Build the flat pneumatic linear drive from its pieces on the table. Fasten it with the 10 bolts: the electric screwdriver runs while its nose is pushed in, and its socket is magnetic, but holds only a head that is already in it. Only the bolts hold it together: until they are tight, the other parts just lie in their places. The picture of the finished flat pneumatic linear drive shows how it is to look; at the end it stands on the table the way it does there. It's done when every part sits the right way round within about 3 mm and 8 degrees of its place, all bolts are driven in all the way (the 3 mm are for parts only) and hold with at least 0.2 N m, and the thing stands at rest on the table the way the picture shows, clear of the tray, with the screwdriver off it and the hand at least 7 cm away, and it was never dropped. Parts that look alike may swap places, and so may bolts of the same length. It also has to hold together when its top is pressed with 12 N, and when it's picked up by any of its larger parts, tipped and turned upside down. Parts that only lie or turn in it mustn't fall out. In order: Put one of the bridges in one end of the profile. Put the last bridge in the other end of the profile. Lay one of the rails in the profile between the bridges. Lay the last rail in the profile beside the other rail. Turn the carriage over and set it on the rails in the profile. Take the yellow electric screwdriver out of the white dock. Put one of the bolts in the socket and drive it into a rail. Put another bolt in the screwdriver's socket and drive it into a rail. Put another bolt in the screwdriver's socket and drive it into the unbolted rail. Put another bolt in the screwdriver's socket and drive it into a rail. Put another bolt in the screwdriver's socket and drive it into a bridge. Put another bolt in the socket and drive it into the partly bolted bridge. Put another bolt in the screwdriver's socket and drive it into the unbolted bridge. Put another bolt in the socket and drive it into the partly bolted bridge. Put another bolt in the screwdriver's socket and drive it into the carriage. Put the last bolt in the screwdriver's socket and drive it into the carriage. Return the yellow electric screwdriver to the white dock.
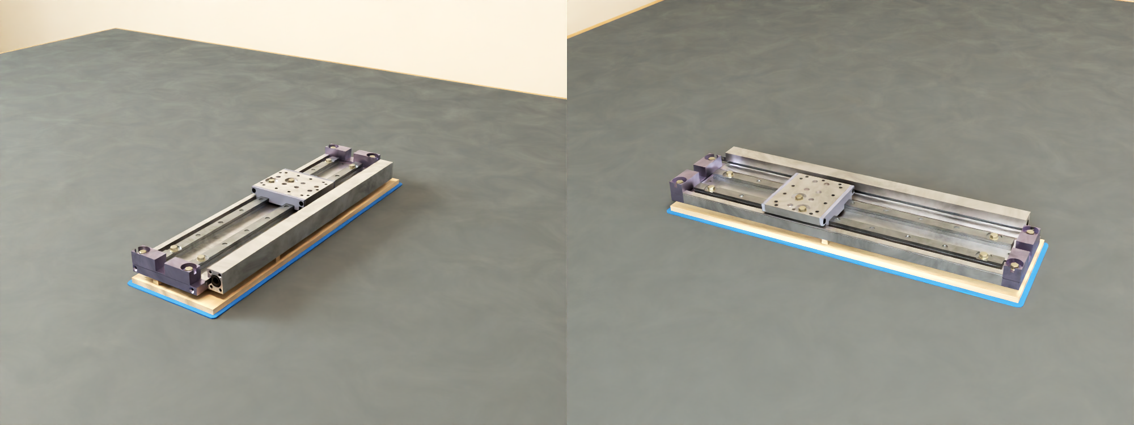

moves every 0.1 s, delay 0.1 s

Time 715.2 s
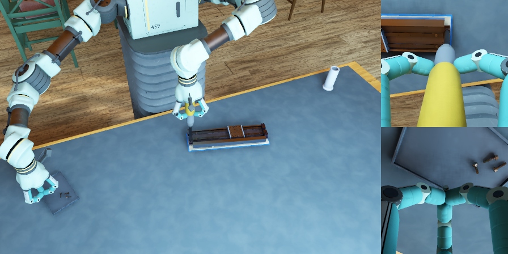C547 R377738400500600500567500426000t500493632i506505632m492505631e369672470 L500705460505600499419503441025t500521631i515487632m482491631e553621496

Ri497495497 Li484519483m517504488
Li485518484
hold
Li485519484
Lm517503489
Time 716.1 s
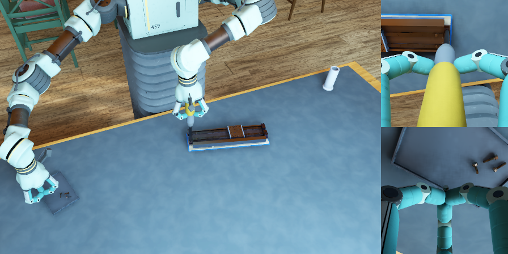C547 R377738400500600500567500426000t500493632i506505632m492505631e369672470 L500705460505600499419503441025t500521632i516488632m482491631e553621496

hold
Li485519485
Rt500504497
hold
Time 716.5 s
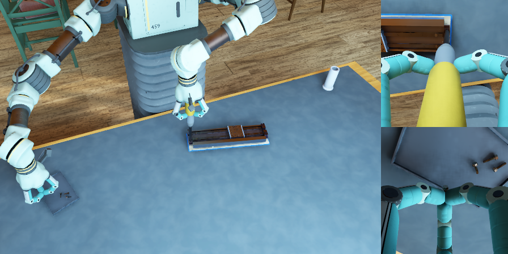C547 R377738400500600500567500426000t500493632i506505632m492505631e369672470 L500705460505600499419503441025t500521632i516488632m483490631e553621496

Lm516503489
hold
hold
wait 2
Li485519484
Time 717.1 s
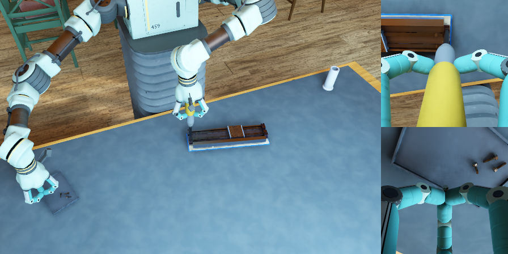C547 R377738400500600500567500426000t500493632i506505632m492505631e369672470 L500705460505600499419503441025t500521632i517489632m483490631e553621496

hold
Lm516502490
hold
hold
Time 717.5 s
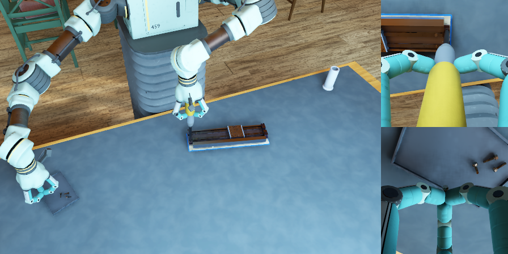C547 R377738400500600500567500426000t500493632i506505632m492505631e369672470 L500705460505600499419503441025t500521632i517489632m483489631e553621496

Li483518484m515504490
hold
hold
hold
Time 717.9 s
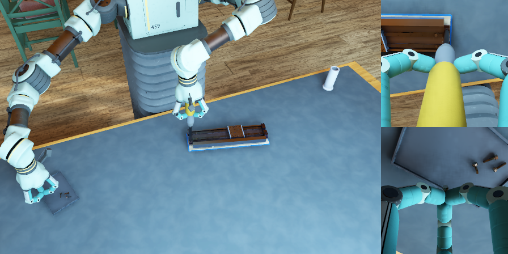C547 R377738400500600500567500426000t500493632i506505632m492505631e369672470 L500705460505600499419503441025t500521632i518490632m484488631e553621496

Lt501486490m514505490
Lt501486490
Lt501486490
R500497501 Lt501486490
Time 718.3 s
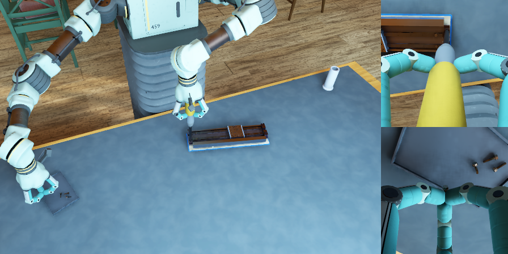C547 R377738400500600500567500426000t500493632i506505632m492505631e369672470 L500705460505600499419503441025t500521632i518490632m484488631e553621496

R501493502499498500500t500505497i498494498 Lt501486490
R504489503499494499500 Lt501486490i482517483
R510486504499486498500 Lt501486490
R517486506499475496500 Lt501486490
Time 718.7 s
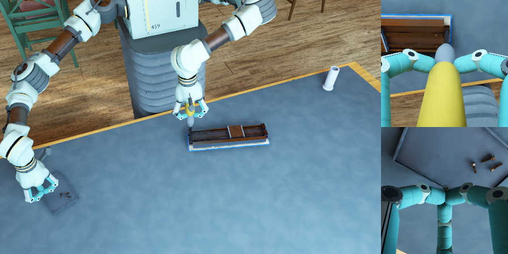C547 R378736400501600499571499429000t500493633i506505633m492505631e368671471 L500705460505600499419503441025t500521632i518490632m484488631e553621496

R524489509499463494500 Lt501486490i483517484
R530494511498455492500 Lt501486490m514506490
R533498512497450491500 Lt501486490i482517483
R533499512495448491500 Lt501486490
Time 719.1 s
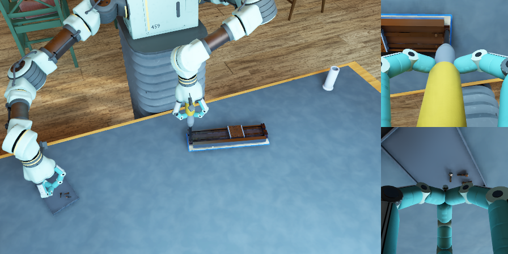C547 R387733403509600499595491469000t500493633i506505633m492505631e365669472 L500705460505600499419503441025t500521632i518490632m484488631e553621496

R533499512493448491500 Lt501486490
R533498512492448491500 Lt501486490
R534499513491448490500 Lt501486490
R535500513489448490500 Lt501486490
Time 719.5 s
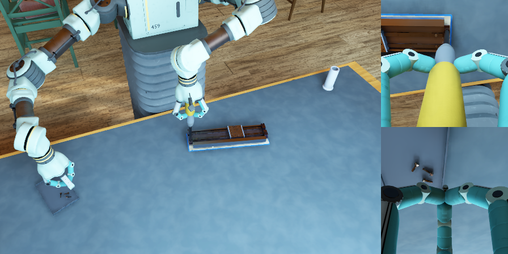C547 R399733407520598500592481534000t500493633i506505633m492505631e364669473 L500705460505600499419503441025t500521632i518490632m484488631e553621496

R535500513487449490500 Lt501486490
R535499513486449490500 Lt501486490
R534499512485450490500 Lt501486490
R534499512484450489500 Lt501486490m514506490
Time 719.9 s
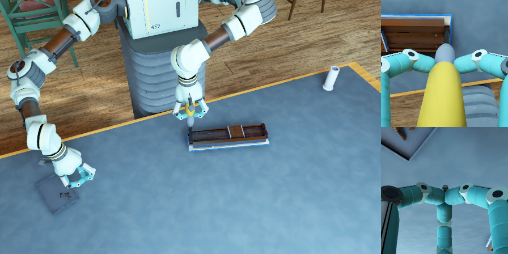C547 R413733411531595502549482585000t500493633i506505633m492505631e363670474 L500705460505600499419503441025t500521632i518490632m484488631e553621496

R534498512482451489500 L502502501t501486490
R534497512480451489500 L502500501t501486490i482516483
R534497513479452489500 L501494500t501486490
R534498513478452489500 L501487500t501486490
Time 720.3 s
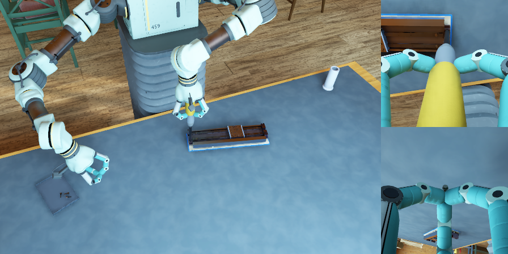C547 R425733415542591503488502599000t500493633i506505633m492505631e364672474 L500704460505600499419503441025t500521632i518490632m484489631e553621496

R534498512476453489500 L503477499498501501500t501486490
R533498512475454489500 L505469497497503504500t501486490
R533498514474455488500e508513499 L509470494495506509500t501486490i482516484m514507490
R534498514473456488500 L513479488493510514500t501486490
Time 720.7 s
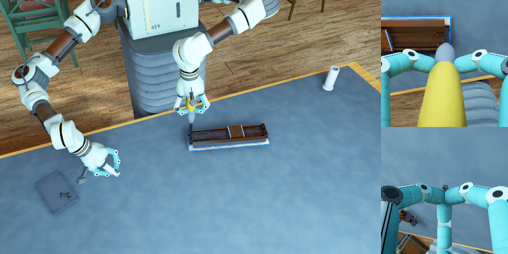C547 R438733419552586505438534571000t500493633i506505633m492505631e366674474 L501697459502600497418500443025t500521632i518490632m484489631e555617497

R534498513471456488500 L519490483492513520500t501486490
R534498512469457488500 L522499479491515524500i482516483
R535499512468458488500 L524504476490516526500
R535499513468459488500 L524506475489516527500
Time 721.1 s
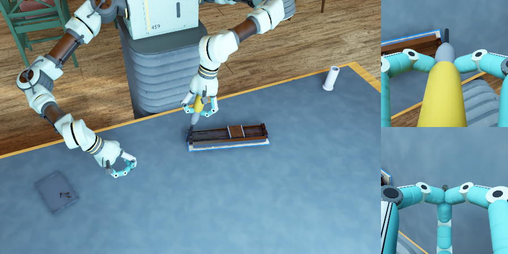C547 R450732424561579506421560512000t500493633i506505633m492505631e368678474 L506694452475596490413473458025t500521632i518491632m484489632e570622504

R534499513467460488500 L523505475489516527500
R534500513466461487500 L522506475489515526500
R533501512464462487500 L516509477489514523500
R532502511465465487500 L507514480491511519500i481515483
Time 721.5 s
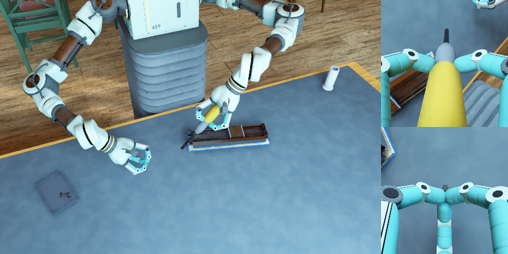C547 R463732428569572507441562449000t500493633i506505633m492505631e371683473 L513696442443581486422441480025t500521632i518491632m484488632e583641510

R527505510469470489500 L493520487493508513500
R521507509476477491500 L483522492496505508500m513508489
R513508506484485495500 L479519497
R507507504491492497500 L484512498
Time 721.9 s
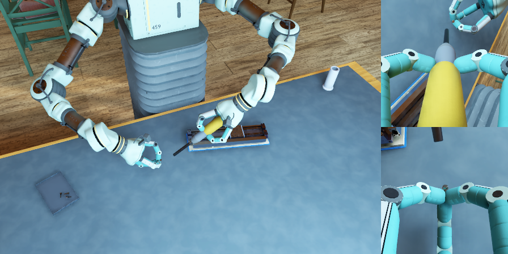C547 R473735431576565508473542414000t500493633i506505633m492505631e376688474 L511704436429570487431428492025t500521632i518491632m484489631e581655510

R503504502 L491505501t501486490
Lt501486490
L500498502t501486490
hold
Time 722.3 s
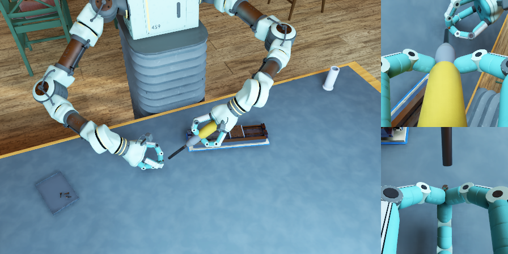C547 R474737431576564508477538410000t500493633i506505633m492505631e377690474 L507706436429569487431428493025t500521632i518491632m484489631e579657508

hold
hold
hold
Lm513508489
Lt501486490i481515483
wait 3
Li480515482m513509489
hold
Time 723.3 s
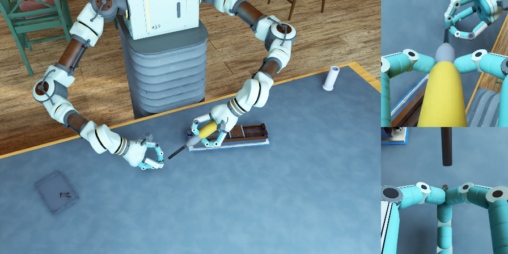C547 R474737431576564508477538410000t500493633i506505633m492505631e377690474 L507706436429569487431428493025t500521632i518490632m484489632e578657508

hold
hold
Lm514508489
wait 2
Lt501486490
Lt501486490
Lt501486490
Lt501486490
R503497501 Lt501486490
R507494501 Lt501486490
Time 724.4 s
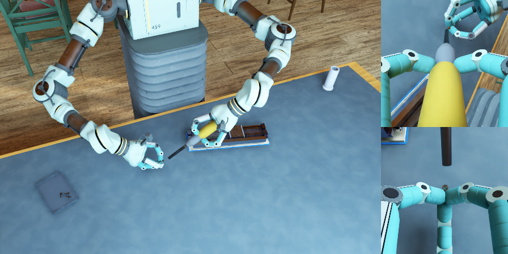C547 R474737431576564508477538410000t500493633i506505633m492505631e377690474 L507706436429569487431428493025t500521632i517490632m483489632e578657508

R511492500 Lt501486490
R512490501 Lt501486490
R510492501 Lt501486490
R506494502 Lt501486490
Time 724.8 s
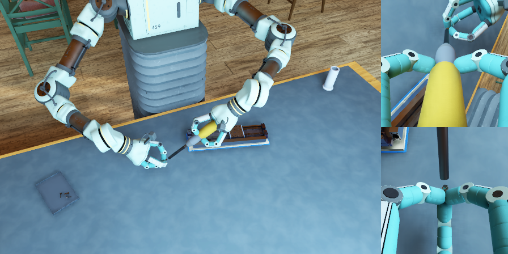C547 R478734431576564508477538410000t500493633i506505633m492505631e379690472 L507706436429569487431428493025t500521632i517490632m483489632e578657508

R503495501 Lt501486490
R502495502 Lt501486490
R502496502 Lt501486490m513509489
R502498502 Lt501486490
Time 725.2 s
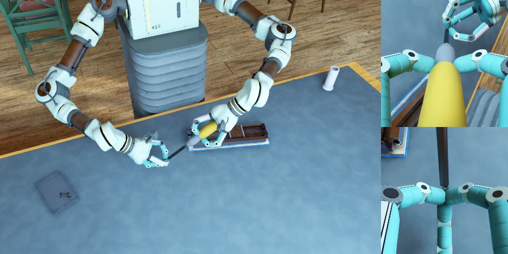C547 R479733431576564508477538410000t500493633i506505633m492505631e380689472 L507706436429569486431428493025t500521632i517490632m483489632e579657508

R502499502
R502500502
R502500503
R502500503
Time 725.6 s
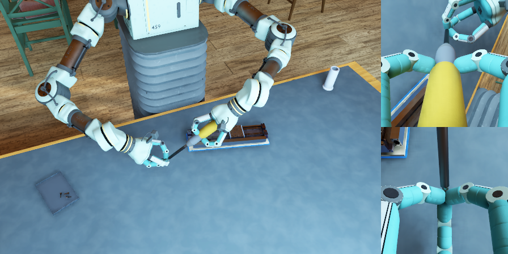C547 R479733431576564508477538410000t500493633i506505633m492505631e380689472 L507706436429569486431428493025t500521632i517490632m483489632e579657508

R502498502498498503500 Lt501485489
R501497501496497508500
R501495500495496511500 L500498502504496501500
R500495500494496513500 L500498502509491502500
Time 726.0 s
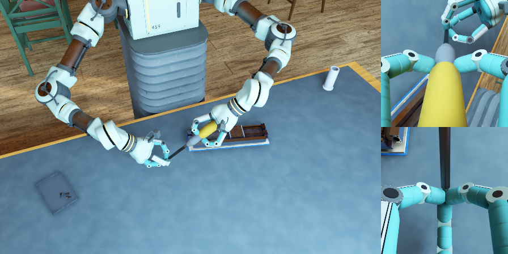C547 R479733432573568508477534409000t500493633i506505633m492505631e381688471 L507706436429570486431428492025t500521632i517490632m483489632e579657508

R500495500494496513500 L500499502516485503500
R500495500494496512500 L500499502520481504500
R500496501496497509500 L500499503523478504500
R500497501 L500498503525477504500t501485490
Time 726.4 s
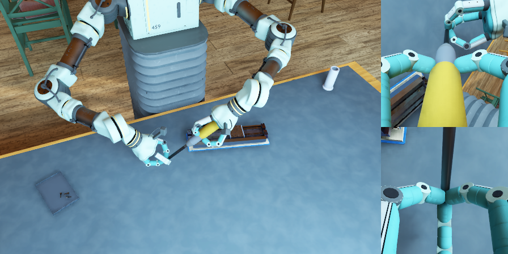C547 R479733431561579506478524406000t500493633i506505633m492505631e383683466 L507706436429570487438430465025t500521632i517490632m483489632e578657508

L500498503526476504500t501485489
R500498500 L500498502526476504500
R500498500 L500498502526476503500
R500497501 L500497502526476503500t501485489
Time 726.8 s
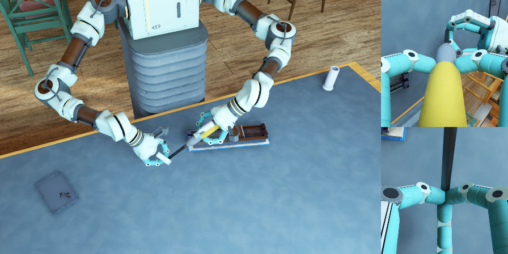C547 R479733431559581506478523405000t500493633i506504633m492505631e384681465 L507706436429570488458445428025t500521632i517490632m483489632e578656507

L500497502526476504500t501485489
R500497502 L500498502526476504500t501485489
L500499502526476504500t501485489
R501498502 L500498502526476503500t501485489
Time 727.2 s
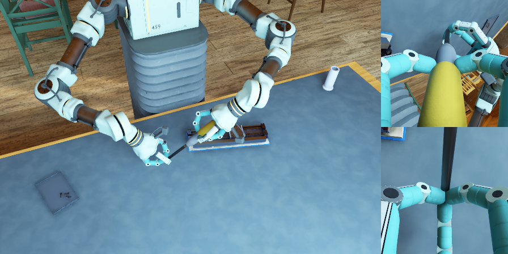C547 R479732431559581506478523405000t500493633i506504633m492505631e384681465 L507706436429570490486471405025t500521632i517490632m483490632e578654507

L500498502525477503500t501485489
R502497501 L500498502525478503500t501485489
L500498502523479503500t501485489
R502496502 L500498502522480503500t501485489
